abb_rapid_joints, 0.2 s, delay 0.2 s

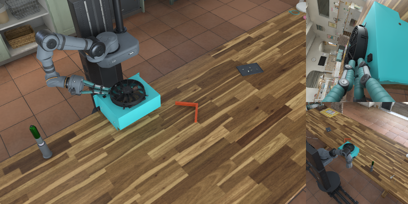R joints 56 29 48 130 21 96 2, 377 -205 156, 69 70 -19, 55 -68 -49, 9. Torso joints 662. Base. Camera 1429 -636 1205, -57 40 -72, 61 79 -4
MoveAbsJ [55.7,29.5,48.2,129.6,20.5,96.4,2.4], vmax, fine, tool0;
g_MoveTo 9.0;
Set_torso [661.6];
Set_base [0.0,0.0,0.0];

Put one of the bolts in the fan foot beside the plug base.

MoveAbsJ [55.4,29.7,48.4,130.1,20.9,95.8,2.1], vmax, fine, tool0;
g_MoveTo 5.5;
